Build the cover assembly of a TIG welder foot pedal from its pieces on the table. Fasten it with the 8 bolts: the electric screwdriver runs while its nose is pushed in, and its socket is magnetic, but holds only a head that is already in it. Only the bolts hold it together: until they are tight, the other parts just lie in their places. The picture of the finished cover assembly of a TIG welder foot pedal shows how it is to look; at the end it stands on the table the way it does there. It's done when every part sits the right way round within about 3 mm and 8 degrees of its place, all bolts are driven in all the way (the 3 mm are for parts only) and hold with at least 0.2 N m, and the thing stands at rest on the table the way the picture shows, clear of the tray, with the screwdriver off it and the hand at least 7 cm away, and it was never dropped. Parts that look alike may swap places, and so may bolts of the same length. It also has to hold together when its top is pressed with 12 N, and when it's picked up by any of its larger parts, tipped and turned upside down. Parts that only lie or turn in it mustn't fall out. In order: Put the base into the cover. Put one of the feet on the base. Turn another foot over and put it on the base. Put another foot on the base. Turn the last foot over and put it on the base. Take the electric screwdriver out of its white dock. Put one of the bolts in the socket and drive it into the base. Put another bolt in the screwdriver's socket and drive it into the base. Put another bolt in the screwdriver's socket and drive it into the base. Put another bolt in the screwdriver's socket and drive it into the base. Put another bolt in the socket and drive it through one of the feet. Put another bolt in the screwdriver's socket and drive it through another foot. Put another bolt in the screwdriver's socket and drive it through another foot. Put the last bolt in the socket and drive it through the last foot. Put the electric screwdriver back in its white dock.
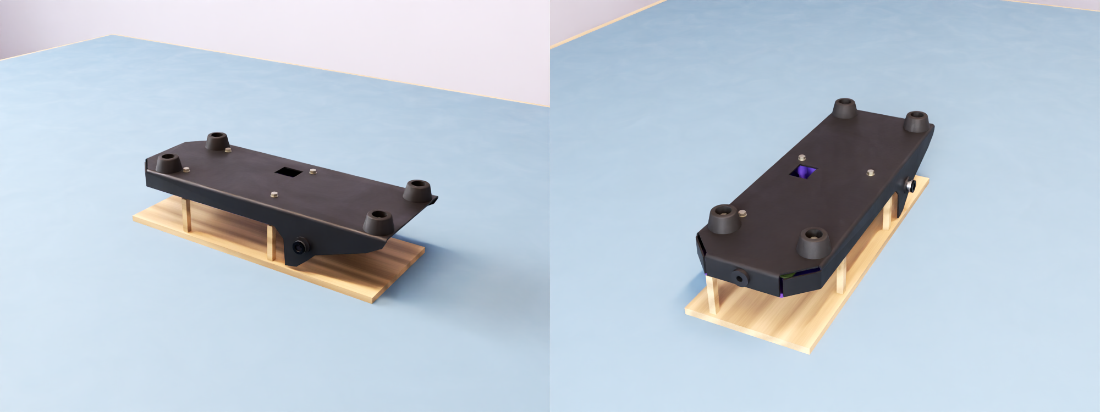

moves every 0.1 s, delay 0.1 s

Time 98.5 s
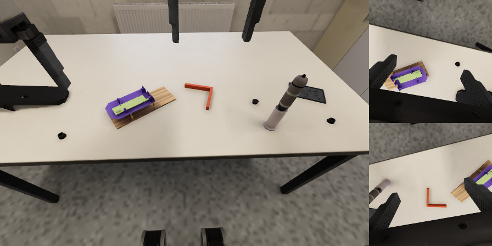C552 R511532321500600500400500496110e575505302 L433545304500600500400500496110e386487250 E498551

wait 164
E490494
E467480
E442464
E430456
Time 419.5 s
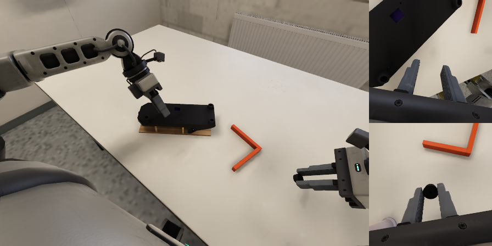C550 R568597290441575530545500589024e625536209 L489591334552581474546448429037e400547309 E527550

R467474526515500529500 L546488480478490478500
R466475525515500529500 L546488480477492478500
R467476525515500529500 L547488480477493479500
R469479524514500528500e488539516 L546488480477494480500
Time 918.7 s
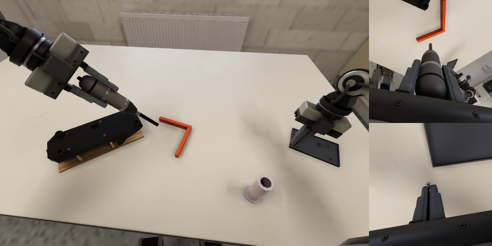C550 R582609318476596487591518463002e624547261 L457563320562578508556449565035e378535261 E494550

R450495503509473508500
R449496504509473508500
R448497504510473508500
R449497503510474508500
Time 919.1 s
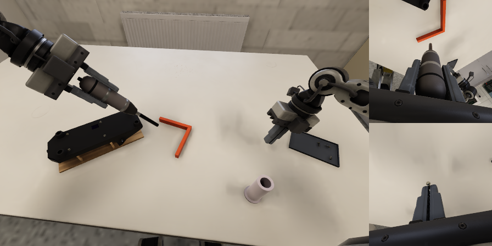C550 R557607320469594489594532511002e618555269 L457563320562578508556449565035e378535261 E494550

R448497503510474507500
R449497503511474507500
R449497503512474507500
R449496503512475507500
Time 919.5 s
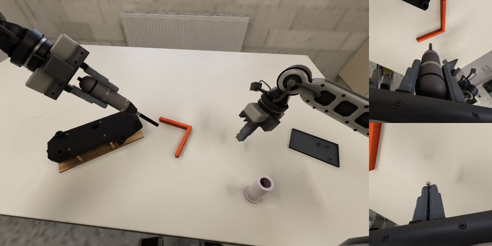C550 R536606321463593490578536551002e608563278 L457563320562578508556449565035e379535261 E494550

R448495504512475507500
R448496503512474507500
R449496503513474507500
R451495503514474506500
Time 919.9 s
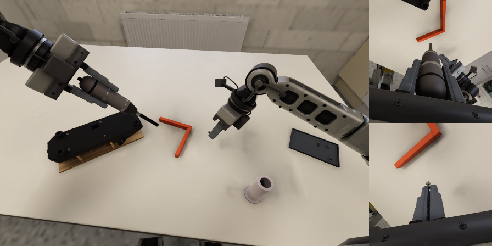C550 R513604323458590492549530582002e595569288 L457563320562578508556449565035e379535261 E494550

R451494502514474506500
R453493502515474507500
R457492502515475507500
R464491502514477506500
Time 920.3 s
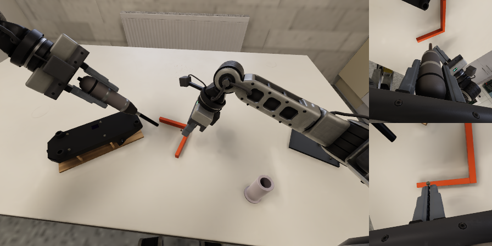C550 R493601324452588494511513598002e582570295 L457563320562578508556449565035e379535261 E494550

R473491500512480505500
R483491500509486504500
R490491500505493502500
R494493500502497501500
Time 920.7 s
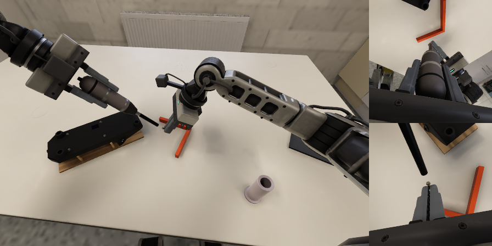C550 R485598324449586494490500599002e576569298 L457563320562578508556449565035e379535261 E494550

hold
R500499499500500500500
hold
R500499500
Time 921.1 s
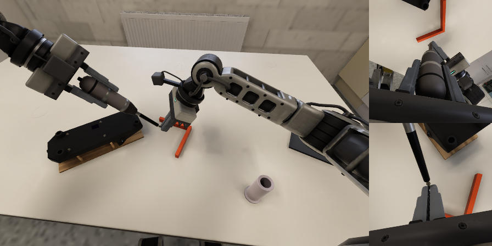C550 R484596324449586494488499599002e576568299 L457563320562578508556449565035e378535261 E494550

hold
hold
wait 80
L500500500502503500500
L501501500507508500500
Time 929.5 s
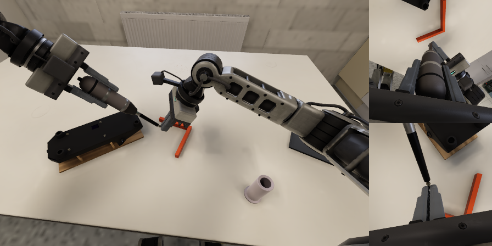C550 R484596324449586494488499599002e576568299 L457563320562578508557449564035e379535261 E494550

L502501500511513501500
L502501500513515501500
L502501499513516501500
L501501499512515501500
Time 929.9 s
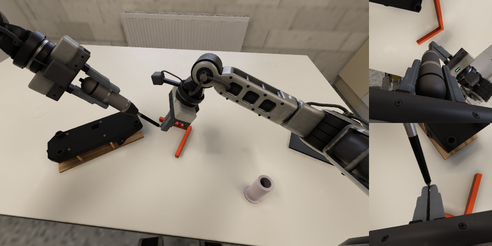C550 R484596324449586494488499599002e576568299 L458564321562578508568441543035e379536261 E494550

L501500500512515501500
L501500500512515501500
L501500500513515501500
L501500499513515501500
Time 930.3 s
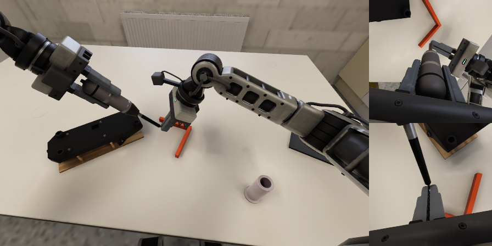C550 R484596324449586495488499599002e576568299 L458565320562578508577437512035e379537261 E494550

L501501499512515501500
L500501499512515500500
L499501499512516500500
L499501500512516501500
